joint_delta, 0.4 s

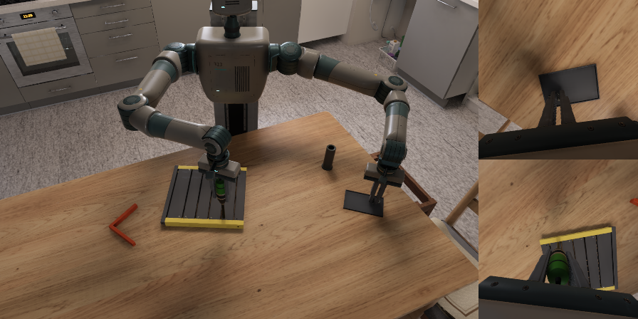R joints 94 13 -86 78 -86 95 -95, 666 -12 165, -1 0 -100, -34 -94 0, 37. L joints 68 72 -71 91 -97 87 0, 559 566 26, 0 0 -100, -31 -95 0, 9. Torso joints 602. Base. Camera 1431 92 1114, -70 -4 -71, -4 100 -2

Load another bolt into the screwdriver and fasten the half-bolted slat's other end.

R497500498501497497500490 L500500500500500500500501 B500500500
